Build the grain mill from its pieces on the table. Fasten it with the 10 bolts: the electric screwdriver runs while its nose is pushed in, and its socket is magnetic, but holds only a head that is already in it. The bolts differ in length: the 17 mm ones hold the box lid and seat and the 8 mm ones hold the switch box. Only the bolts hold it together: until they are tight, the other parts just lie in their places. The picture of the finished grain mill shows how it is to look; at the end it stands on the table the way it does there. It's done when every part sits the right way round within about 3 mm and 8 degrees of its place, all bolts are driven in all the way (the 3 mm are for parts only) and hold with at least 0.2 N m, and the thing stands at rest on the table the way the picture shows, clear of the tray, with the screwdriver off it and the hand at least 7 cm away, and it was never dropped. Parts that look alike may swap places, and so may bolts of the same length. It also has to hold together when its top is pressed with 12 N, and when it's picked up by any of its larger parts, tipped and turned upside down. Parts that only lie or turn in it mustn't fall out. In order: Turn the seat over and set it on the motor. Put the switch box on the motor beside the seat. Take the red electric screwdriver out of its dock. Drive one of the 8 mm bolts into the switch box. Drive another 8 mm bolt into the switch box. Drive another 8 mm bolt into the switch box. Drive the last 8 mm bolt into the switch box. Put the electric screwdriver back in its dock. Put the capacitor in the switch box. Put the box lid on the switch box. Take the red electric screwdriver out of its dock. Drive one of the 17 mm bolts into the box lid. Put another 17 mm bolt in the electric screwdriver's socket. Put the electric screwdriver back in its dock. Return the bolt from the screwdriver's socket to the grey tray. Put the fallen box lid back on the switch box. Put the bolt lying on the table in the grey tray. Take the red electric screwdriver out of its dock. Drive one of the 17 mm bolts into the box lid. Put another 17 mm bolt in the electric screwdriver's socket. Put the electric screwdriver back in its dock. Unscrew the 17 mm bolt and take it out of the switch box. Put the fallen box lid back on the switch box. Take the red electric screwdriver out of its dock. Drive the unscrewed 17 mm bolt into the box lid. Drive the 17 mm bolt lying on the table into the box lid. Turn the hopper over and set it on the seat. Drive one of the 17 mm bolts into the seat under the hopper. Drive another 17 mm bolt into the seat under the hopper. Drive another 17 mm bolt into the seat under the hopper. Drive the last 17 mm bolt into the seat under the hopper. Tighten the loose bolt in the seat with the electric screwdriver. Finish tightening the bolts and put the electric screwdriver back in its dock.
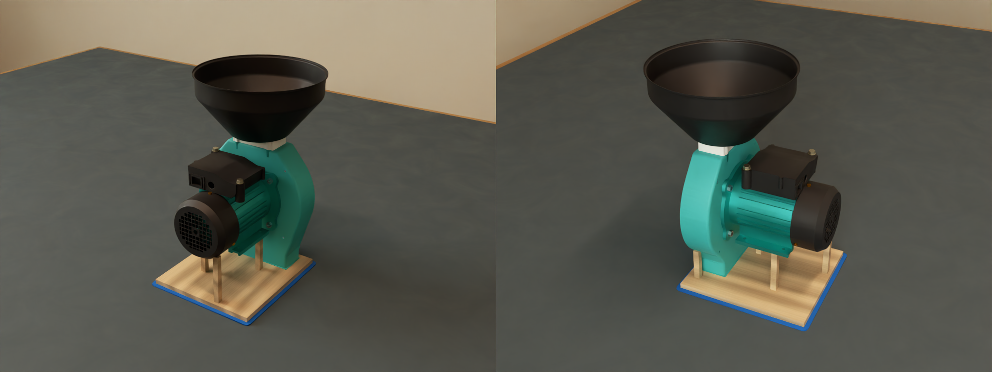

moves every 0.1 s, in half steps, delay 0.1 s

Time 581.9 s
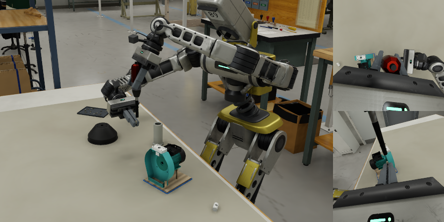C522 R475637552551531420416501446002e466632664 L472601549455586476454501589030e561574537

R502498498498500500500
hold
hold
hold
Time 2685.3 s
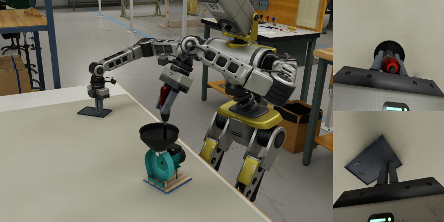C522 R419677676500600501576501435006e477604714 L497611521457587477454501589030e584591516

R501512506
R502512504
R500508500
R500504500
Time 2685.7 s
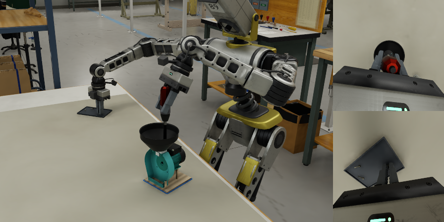C522 R419680677500600500576500435006e477605714 L497611521457587477454501589030e584591516

hold
R500500500500500500507
hold
hold
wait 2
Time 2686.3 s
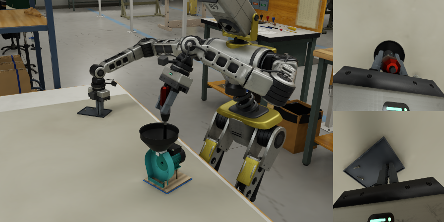C522 R419680677500600500576500435013e477605714 L497611521457587477454501589030e584591516

hold
hold
R502496500
R500488500
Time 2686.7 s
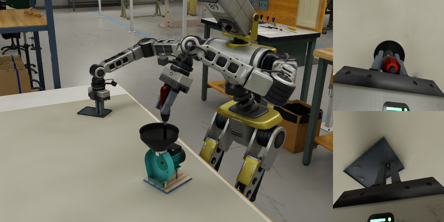C522 R419680677500600500576500435013e477605714 L497611521457587477454501589030e584591516

R498478498
R495472495
R495470495
R495472495500500500497
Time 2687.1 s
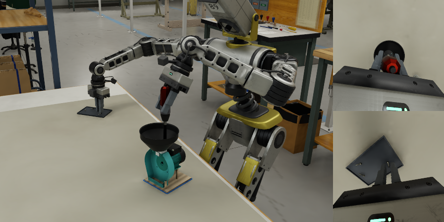C522 R418675677500600500576500435013e477603714 L497611521457587477454501589030e584591516

R495480495500500500496
R497490494
R498496498
hold
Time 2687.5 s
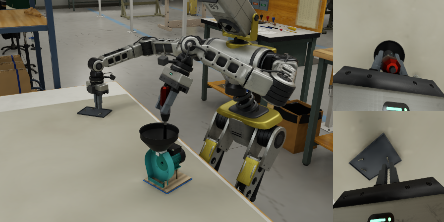C522 R418671675500600500576500435008e477603714 L497611521457587477454501589030e584591516

hold
hold
hold
hold
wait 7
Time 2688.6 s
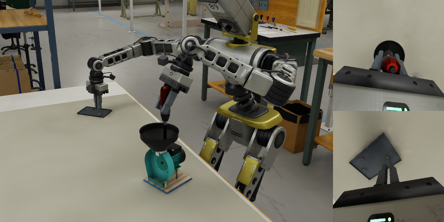C522 R417671676500600500576500435008e477603714 L497611521457587477454501589030e584591516

hold
hold
hold
hold
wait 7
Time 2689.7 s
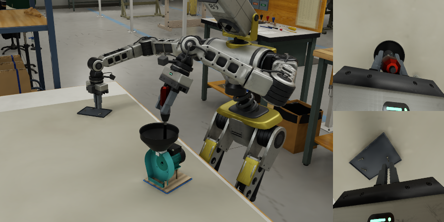C522 R417671676500600500576500435008e477603714 L497611521457587477454501589030e584591516

hold
hold
hold
hold
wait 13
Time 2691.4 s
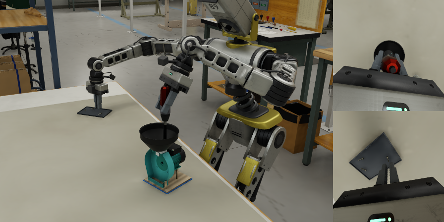C522 R417671676500600500576500435008e477603714 L497611521457587477454501589030e584591516

hold
hold
hold
hold
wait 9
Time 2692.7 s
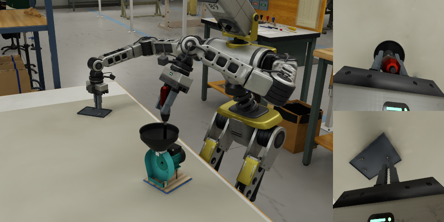C522 R417671676500600500576500435008e477603714 L497611521457587477454501589030e584591516

hold
hold
hold
hold
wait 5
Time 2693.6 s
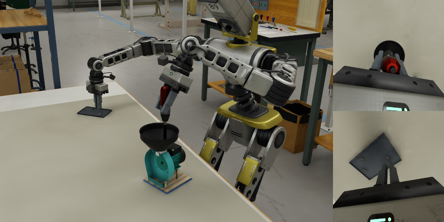C522 R417671676500600500576500435008e477603714 L497611521457587477454501589030e584591516

hold
hold
hold
hold
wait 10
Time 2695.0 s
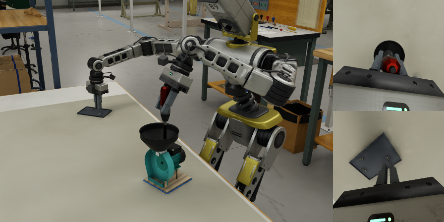C522 R417671676500600500576500435008e477603714 L497611521457587477454501589030e584591516

hold
hold
hold
hold
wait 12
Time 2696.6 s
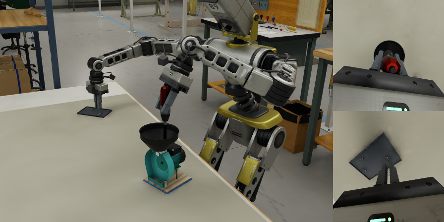C522 R417671676500600500576500435008e477603714 L497611521457587477454501589030e584591516

hold
hold
hold
hold
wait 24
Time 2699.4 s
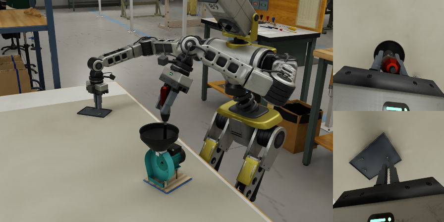C522 R417671676500600500576500435008e477603714 L497611521457587477454501589030e584591516

hold
hold
hold
hold
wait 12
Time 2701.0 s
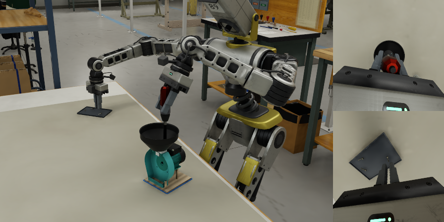C522 R417671676500600500576500435008e477603714 L497611521457587477454501589030e584591516

hold
hold
hold
hold
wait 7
